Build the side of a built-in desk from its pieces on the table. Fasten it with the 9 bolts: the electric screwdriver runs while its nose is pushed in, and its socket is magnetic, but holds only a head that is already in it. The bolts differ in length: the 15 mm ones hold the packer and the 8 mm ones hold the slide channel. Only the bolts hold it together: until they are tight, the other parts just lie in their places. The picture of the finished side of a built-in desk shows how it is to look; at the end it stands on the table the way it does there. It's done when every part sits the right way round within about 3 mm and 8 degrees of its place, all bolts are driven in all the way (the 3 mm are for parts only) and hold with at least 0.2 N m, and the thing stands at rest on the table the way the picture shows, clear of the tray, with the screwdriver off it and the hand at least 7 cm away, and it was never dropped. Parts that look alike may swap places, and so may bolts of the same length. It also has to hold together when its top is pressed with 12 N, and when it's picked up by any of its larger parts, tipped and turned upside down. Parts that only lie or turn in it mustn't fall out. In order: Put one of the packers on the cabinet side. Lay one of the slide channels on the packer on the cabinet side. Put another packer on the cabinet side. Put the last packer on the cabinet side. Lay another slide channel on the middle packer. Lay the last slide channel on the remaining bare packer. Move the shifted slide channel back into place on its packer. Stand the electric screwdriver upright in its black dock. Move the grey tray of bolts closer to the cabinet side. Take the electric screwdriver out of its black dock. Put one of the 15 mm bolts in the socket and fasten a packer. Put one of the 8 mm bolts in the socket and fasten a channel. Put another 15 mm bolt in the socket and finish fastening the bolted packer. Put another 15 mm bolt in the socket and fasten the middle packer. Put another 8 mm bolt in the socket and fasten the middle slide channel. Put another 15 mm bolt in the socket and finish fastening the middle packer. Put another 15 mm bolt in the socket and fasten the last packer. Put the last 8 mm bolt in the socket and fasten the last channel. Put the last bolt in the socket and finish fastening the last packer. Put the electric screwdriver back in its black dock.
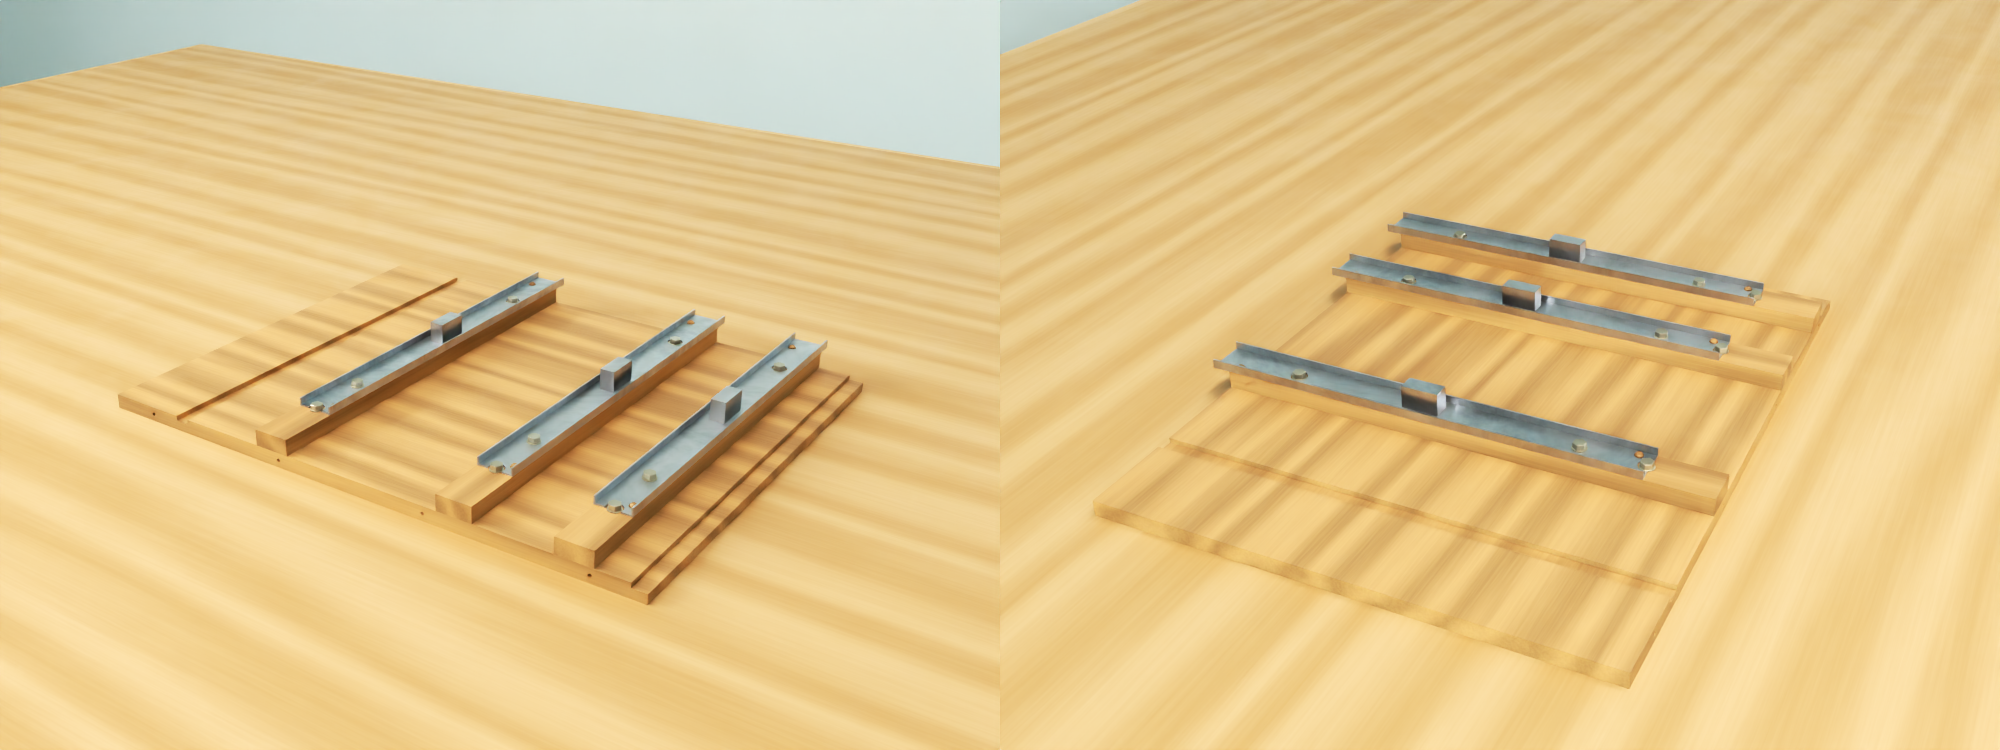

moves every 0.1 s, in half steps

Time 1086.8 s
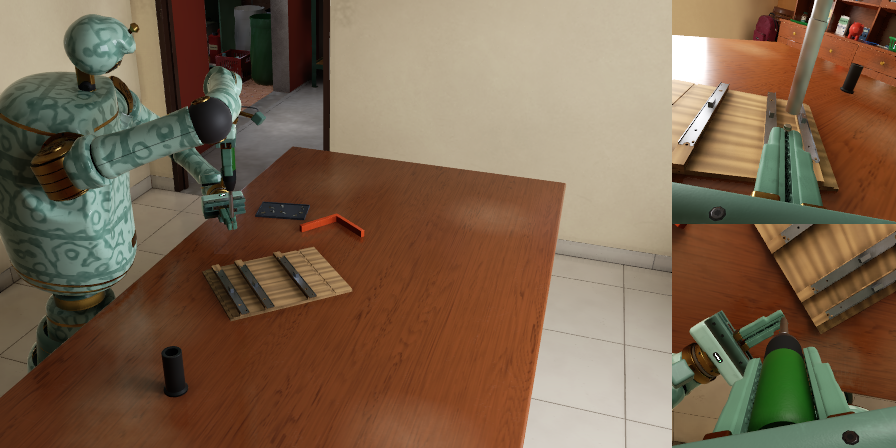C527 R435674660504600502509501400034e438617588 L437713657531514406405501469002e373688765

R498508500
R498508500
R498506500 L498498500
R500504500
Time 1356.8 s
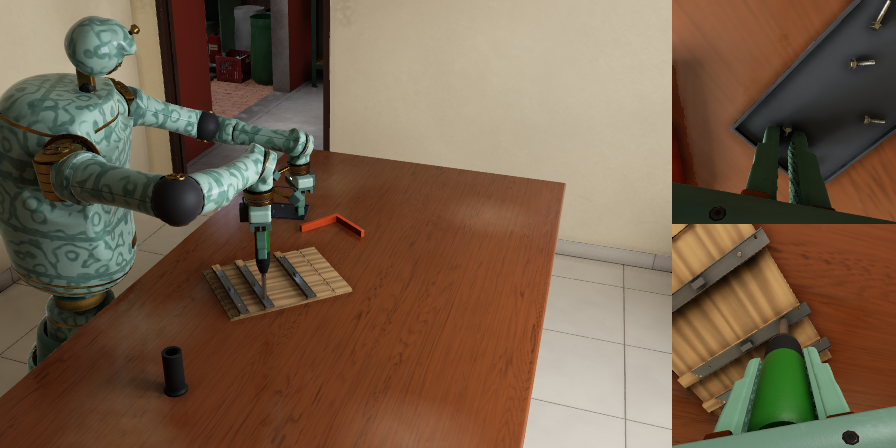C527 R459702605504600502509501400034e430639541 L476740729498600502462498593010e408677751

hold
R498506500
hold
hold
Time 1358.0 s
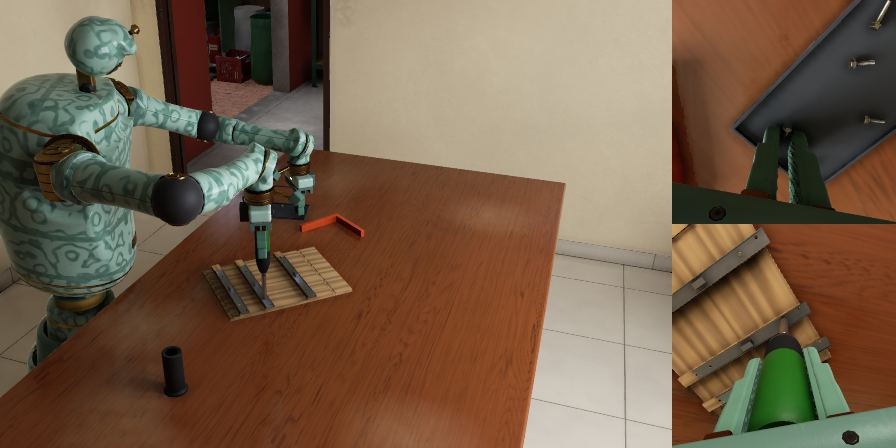C527 R459701605504600502509501400034e430638541 L476740729498600502462498593010e408677751

R498508500
R500510500
hold
hold
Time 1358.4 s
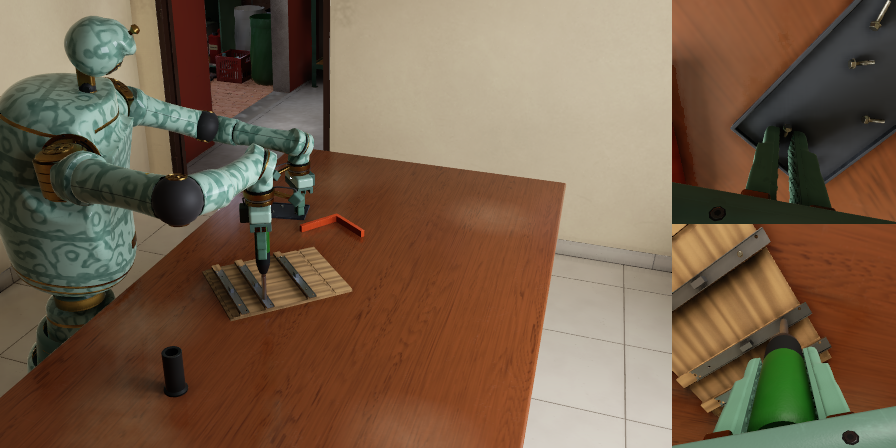C527 R459702605504600502509501400034e430639541 L476740729498600502462498593010e408677751

hold
hold
hold
Re500484502
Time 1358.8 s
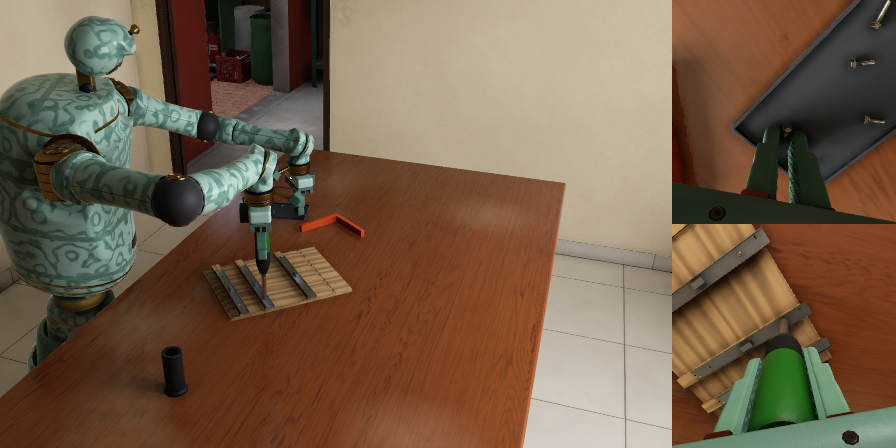C527 R459702605504600502509501400034e430639541 L476740729498600502462498593010e408677751

hold
hold
hold
hold
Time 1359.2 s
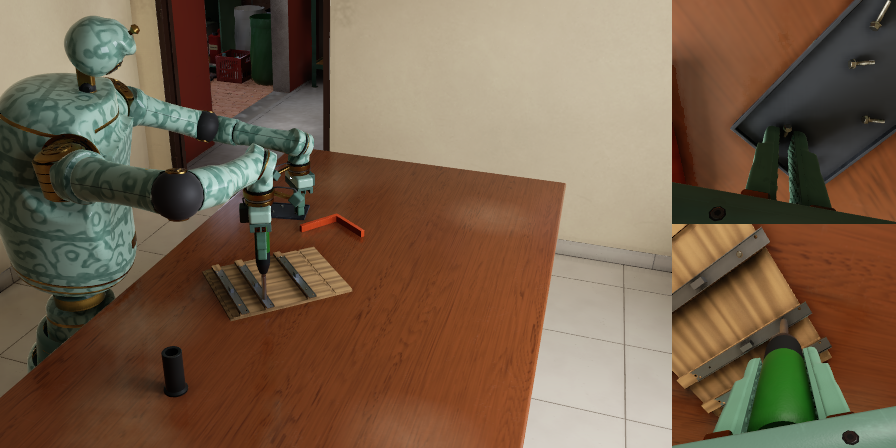C527 R459702605504600502509501400034e430636541 L476740729498600502462498593010e408677751

hold
hold
hold
hold
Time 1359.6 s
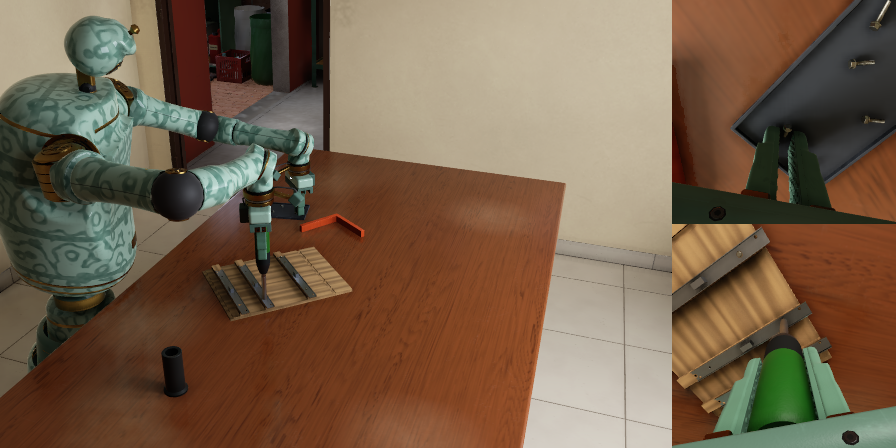C527 R459702605504600502509501400034e430636541 L476740729498600502463498593010e408677751

hold
hold
hold
hold
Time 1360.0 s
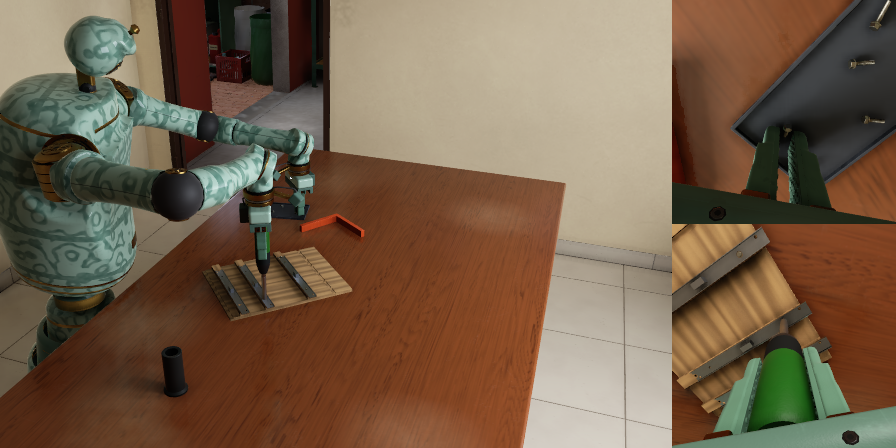C527 R459702605504600502509501400034e430636541 L476740729498600502462498593010e408677751

hold
hold
hold
hold
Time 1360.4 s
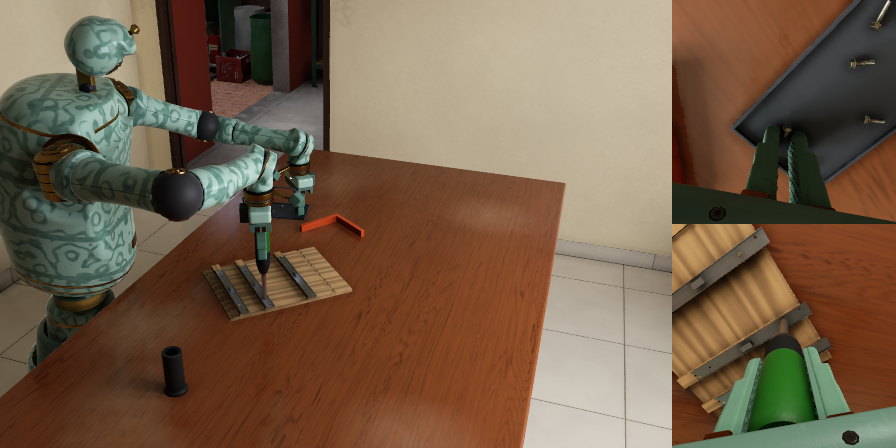C527 R459702605504600502509501400034e430636541 L476740729498600502462498593010e408677751

hold
hold
hold
hold
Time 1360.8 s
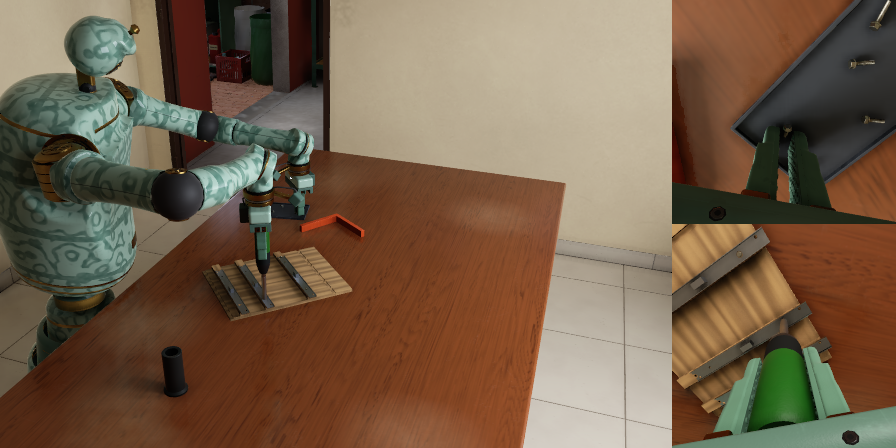C527 R459702605504600502509501400034e430636541 L476740729498600502462498593010e408677751

hold
hold
hold
hold
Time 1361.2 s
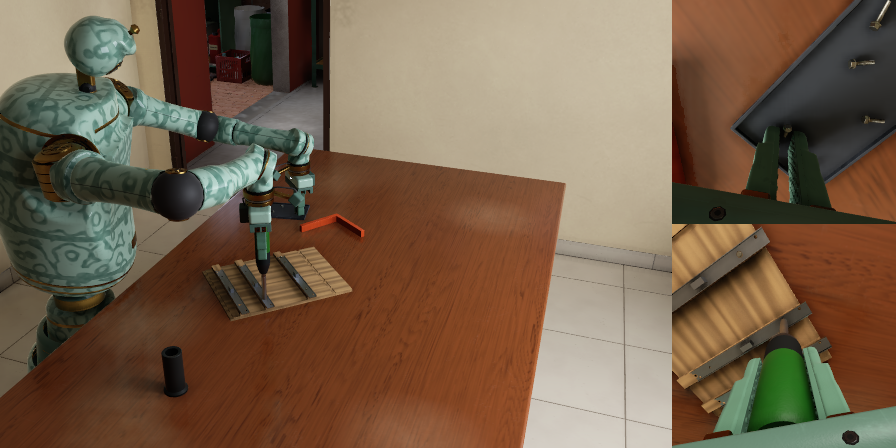C527 R459702605504600502509501400034e430636541 L476740729498600502462498593010e408677751

hold
hold
hold
hold
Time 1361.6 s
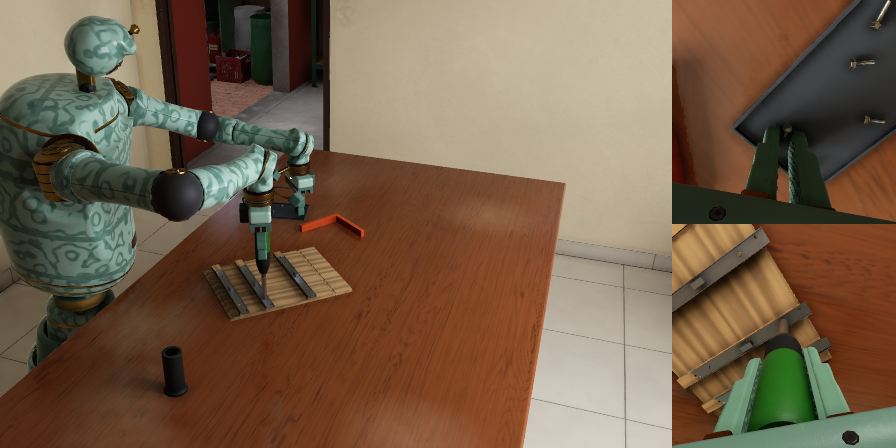C527 R459702605504600502509501400034e430636541 L476740729498600502462498593010e408677751

hold
hold
hold
hold
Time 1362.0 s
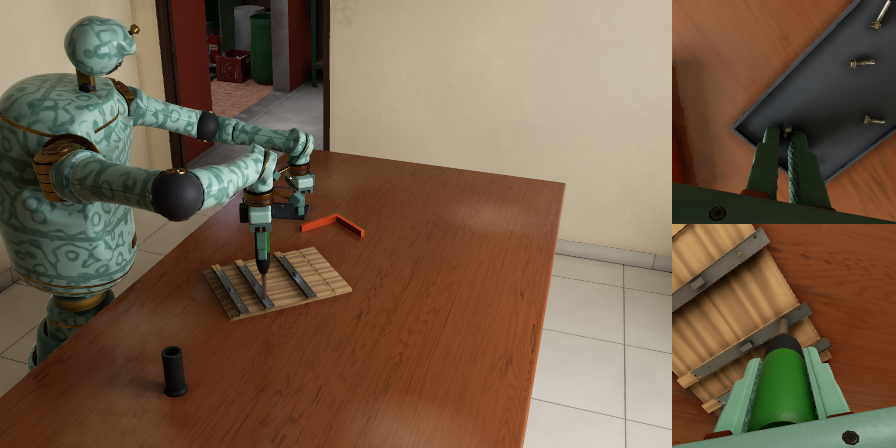C527 R459702605504600502509501400034e430636541 L476740729498600502462498593010e408677751

hold
hold
hold
hold
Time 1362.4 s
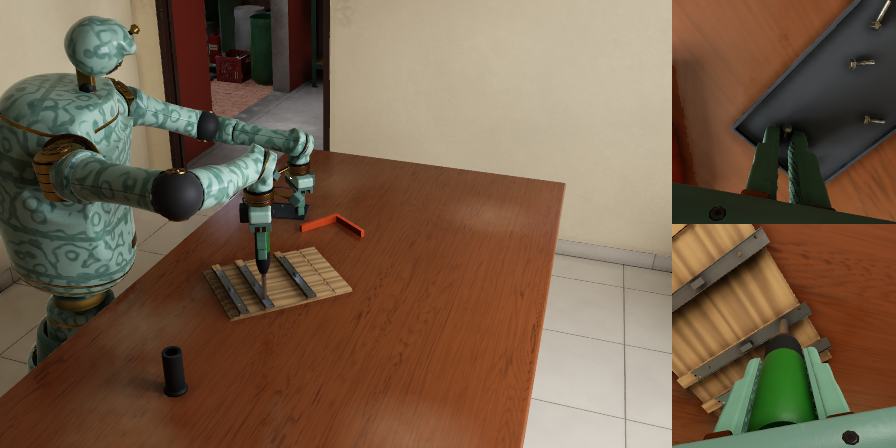C527 R459702605504600502509501400034e430636541 L476740729498600502462498593010e408677751

hold
hold
hold
hold
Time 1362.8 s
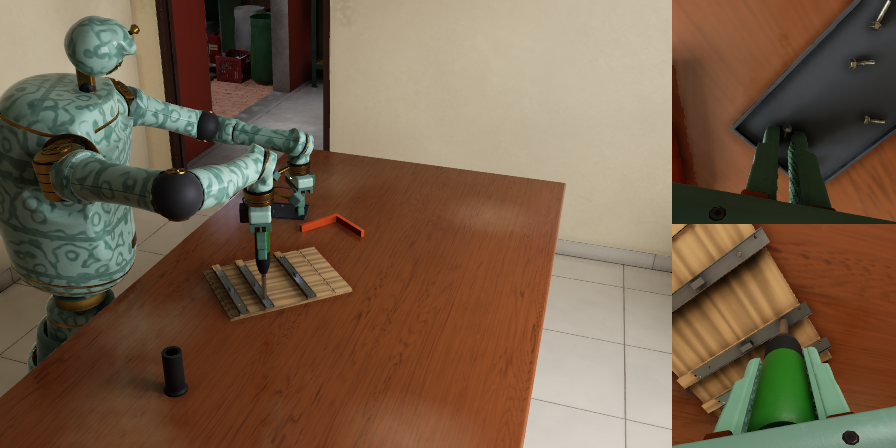C527 R459702605504600502509501400034e430636541 L476740729498600502462498593010e408677751

hold
hold
hold
hold
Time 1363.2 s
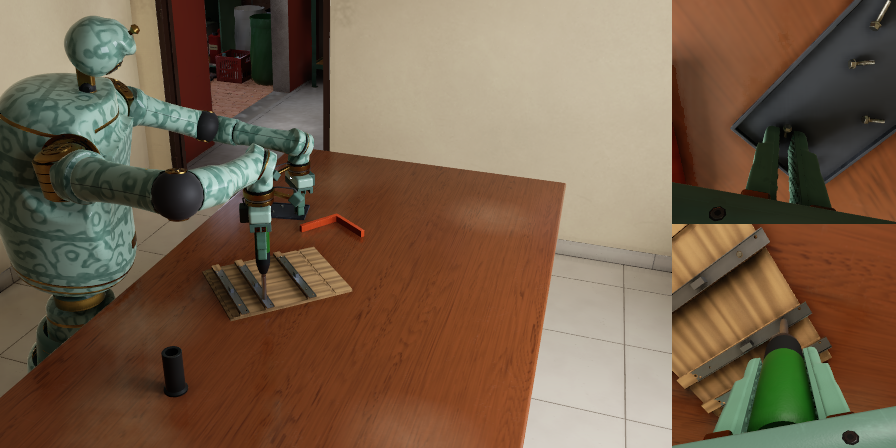C527 R459702605504600502509501400034e430636541 L476740729498600502462498593010e408677751

hold
hold
hold
hold
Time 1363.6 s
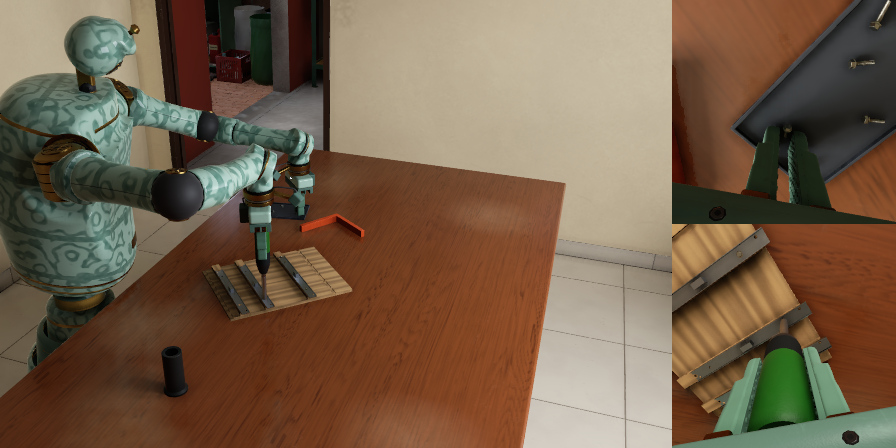C527 R459702605504600502509501400034e430636541 L476740729498600502462498593010e408677751

hold
hold
hold
hold
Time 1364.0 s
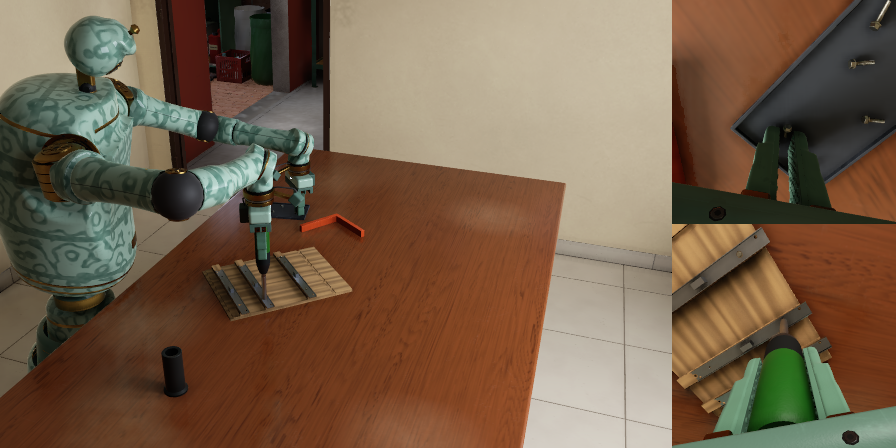C527 R459702605504600502509501400034e430636541 L476740729498600502462498593010e408677751

hold
hold
hold
L500500500500500500490
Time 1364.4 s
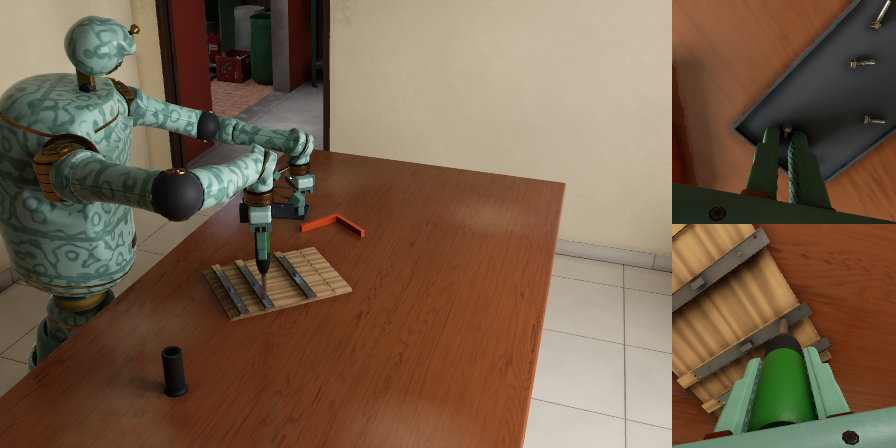C527 R459702605504600502509501400034e430636541 L476740729498600502462498593010e408677751

R500502500
R500498500
R498498504496500498500
R496500508492500496500
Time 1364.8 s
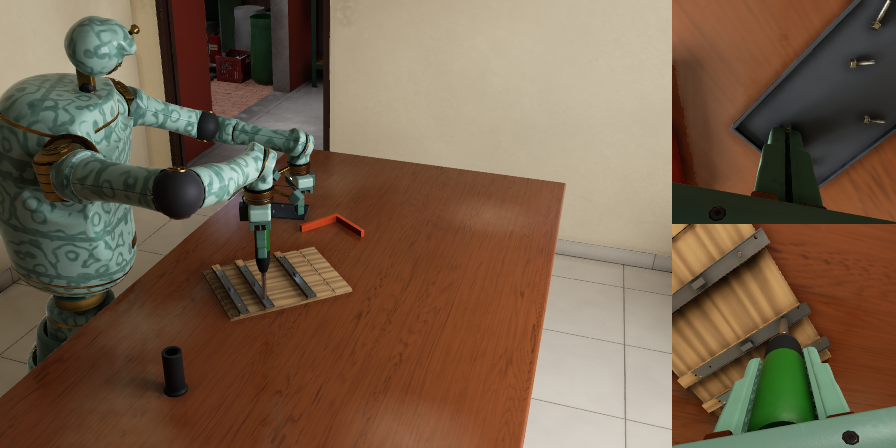C527 R459701606505600500509499400034e430636542 L476740729498600502462498593002e408677751

R492502514488500492500 L500486500
R490504518484500492500 L498468498498500498500
R490504522482500492500 L490450484490492498500
R488506524480500490500 L479442464482482500500
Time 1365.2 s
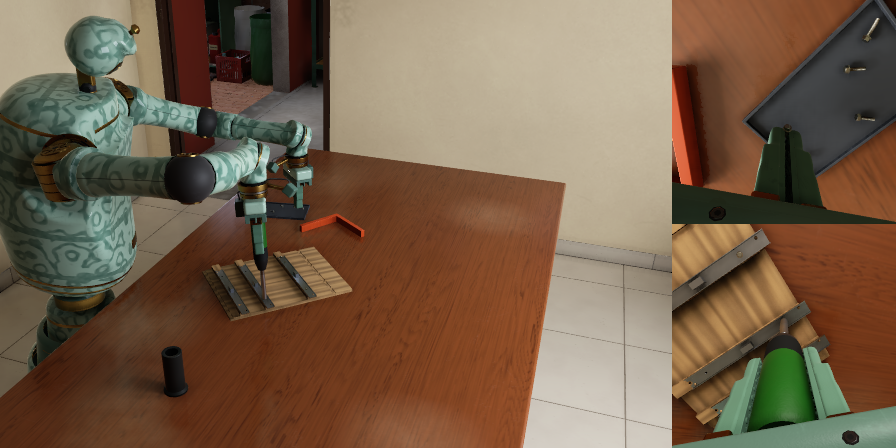C527 R457702610511599487508486401034e434632550 L475733727500600497459503591002e407674754

R488506524478500490500 L469454444472470500500
R488508524478500490500 L461474427462462499500
R490508522480500490500 L455486419456458503500
R490508520482500492500 L455488419454458505500
